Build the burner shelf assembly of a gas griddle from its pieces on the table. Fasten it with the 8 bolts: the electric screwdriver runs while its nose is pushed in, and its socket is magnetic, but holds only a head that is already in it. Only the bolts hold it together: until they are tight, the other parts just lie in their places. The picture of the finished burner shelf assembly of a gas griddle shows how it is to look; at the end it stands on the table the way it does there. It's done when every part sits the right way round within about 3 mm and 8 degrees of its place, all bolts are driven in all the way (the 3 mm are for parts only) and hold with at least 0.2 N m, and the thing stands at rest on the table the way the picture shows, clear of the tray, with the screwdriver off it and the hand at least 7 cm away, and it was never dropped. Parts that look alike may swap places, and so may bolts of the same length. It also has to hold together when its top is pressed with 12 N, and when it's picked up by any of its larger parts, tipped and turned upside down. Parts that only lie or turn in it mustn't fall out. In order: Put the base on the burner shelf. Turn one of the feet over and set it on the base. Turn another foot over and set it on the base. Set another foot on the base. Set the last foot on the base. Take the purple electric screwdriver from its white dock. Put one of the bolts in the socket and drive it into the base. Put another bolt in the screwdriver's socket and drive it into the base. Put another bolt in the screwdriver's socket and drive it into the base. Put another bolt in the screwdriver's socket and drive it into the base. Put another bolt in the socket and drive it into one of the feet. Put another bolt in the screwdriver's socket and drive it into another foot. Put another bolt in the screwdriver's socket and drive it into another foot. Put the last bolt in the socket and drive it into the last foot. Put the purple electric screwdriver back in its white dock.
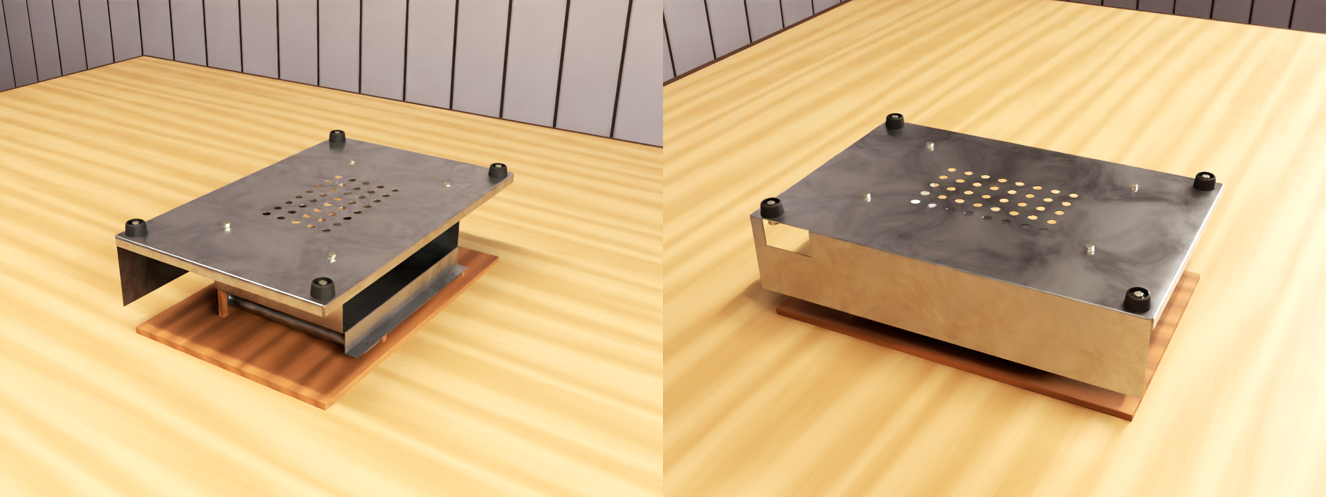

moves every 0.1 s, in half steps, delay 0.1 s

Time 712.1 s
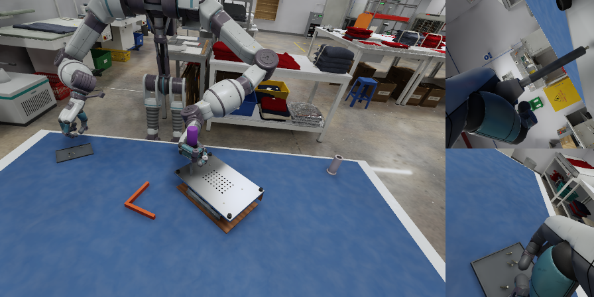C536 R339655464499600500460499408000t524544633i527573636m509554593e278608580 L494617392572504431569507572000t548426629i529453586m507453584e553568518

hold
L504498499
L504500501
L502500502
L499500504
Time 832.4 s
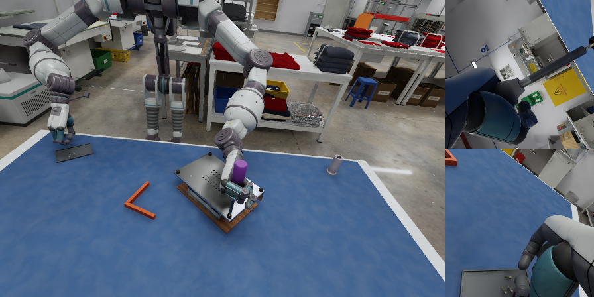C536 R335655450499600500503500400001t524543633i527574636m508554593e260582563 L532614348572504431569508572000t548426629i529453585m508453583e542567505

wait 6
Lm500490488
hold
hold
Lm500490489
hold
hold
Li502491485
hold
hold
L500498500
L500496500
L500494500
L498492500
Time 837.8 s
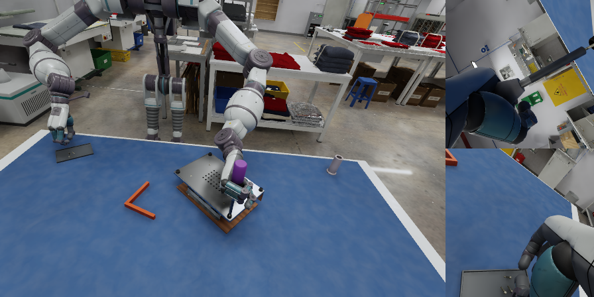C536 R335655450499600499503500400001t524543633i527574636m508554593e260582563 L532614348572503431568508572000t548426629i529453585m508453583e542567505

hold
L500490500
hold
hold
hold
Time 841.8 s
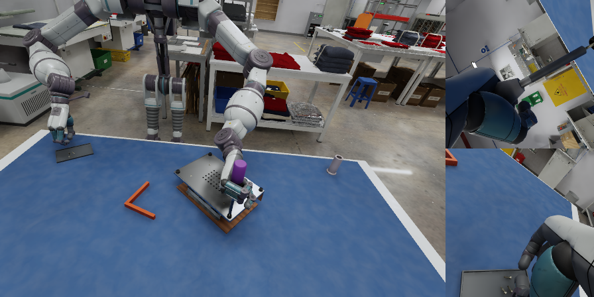C536 R335655450499600500503500400001t524543633i527574636m508554593e260583563 L531614348572503431569508572000t548426629i529453585m508453583e543567505

hold
hold
hold
L500500502
L500502502
L500502500
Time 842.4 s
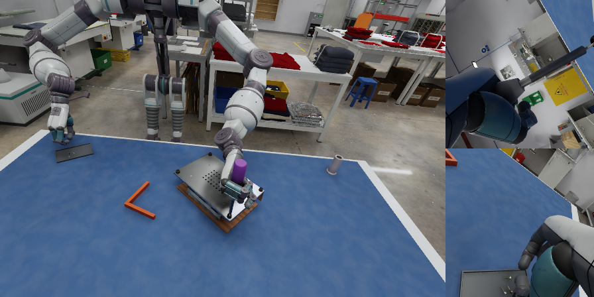C536 R335655450499600499503499400001t524543633i527574636m508554593e260582563 L532613348572503431569508572000t548426629i529453585m508453583e543567505

L500502500
Li502490486m500489490
hold
L500502500
hold
Lm500490489
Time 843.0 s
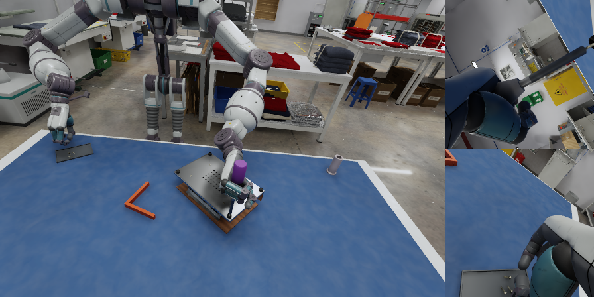C536 R335655450499600499503499400001t524543633i527574636m508554593e260582563 L532614348572503431568508572000t548426629i529453585m508453584e542567505

hold
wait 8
Lm501490489
Li502491485
hold
hold
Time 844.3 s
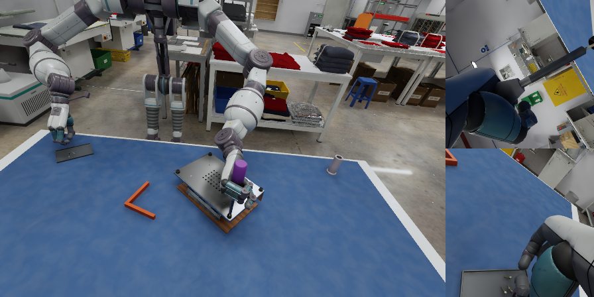C536 R335655450499600499503500400001t524543633i527574636m508554593e260582563 L532614348572504431568508572000t548426629i529453585m508453583e543567505

Lm500490489
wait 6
L498500500
L498496500
L498494500
L500494500
L502492500
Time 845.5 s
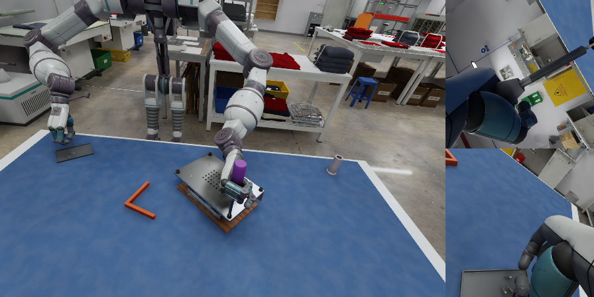C536 R335655450499600500503500400001t524543633i527574636m508554593e260583563 L531614348572503431569508572000t548426629i529453585m508453583e543567505

hold
hold
hold
hold
hold
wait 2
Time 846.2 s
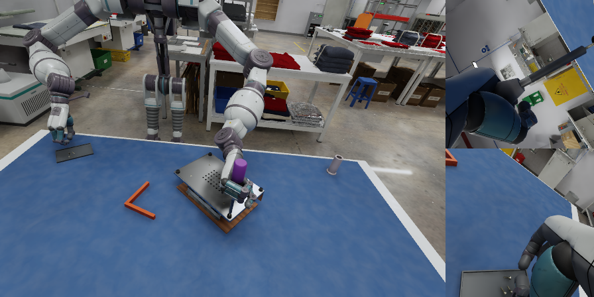C536 R335655449499600499503499400001t524543633i527574636m508554593e259582563 L532613348572503431569508572000t548426629i529453585m508453583e543567505

hold
hold
hold
hold
Li501490485
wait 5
Lm500490488
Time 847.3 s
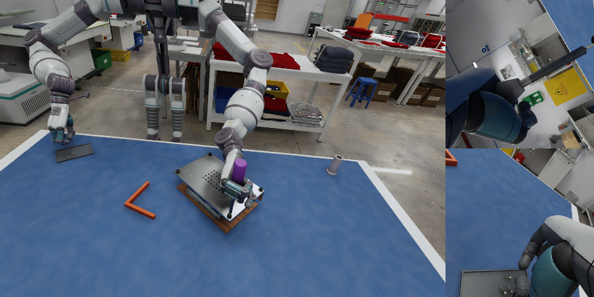C536 R335655450499600499503500400001t524543633i527574636m508554593e260582563 L532613348572503431569508572000t548426629i529453585m508453583e543567505

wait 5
Li502491485
Lm500490489
hold
hold
hold
hold
Lm501490489
hold
Li502490486
hold
hold
Lm500490489
L500500502
L498500502
hold
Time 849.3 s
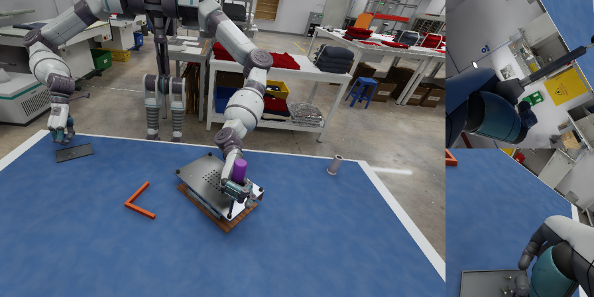C536 R335655450499600500503500400001t524543633i527574636m508554593e260582563 L532613348572503431569508572000t548426629i529453585m508453583e543567505

hold
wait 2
L500500502
L500502500
L500502500
L500502500
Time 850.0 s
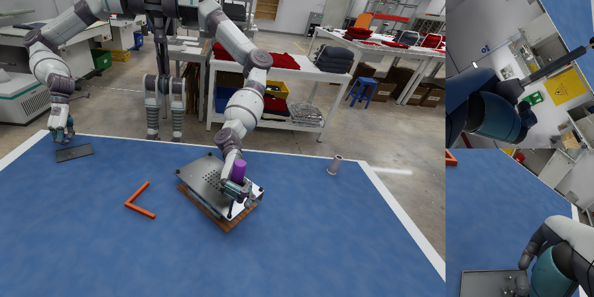C536 R335655450499600500503500400001t524543633i527574636m508554593e260582563 L531613348572503431569508572000t548426629i529453585m508453583e543567505

hold
hold
hold
hold
hold
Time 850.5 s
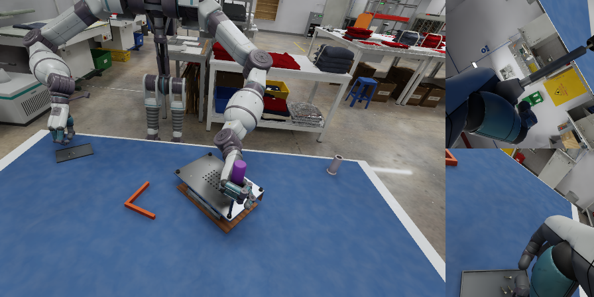C536 R335655450499600500503500400001t524543633i527574636m508554593e260582563 L531614348572503431569508572000t548426629i529453585m508453583e542567505

Li501490486
hold
Lm500489490
hold
hold
Lm500490489
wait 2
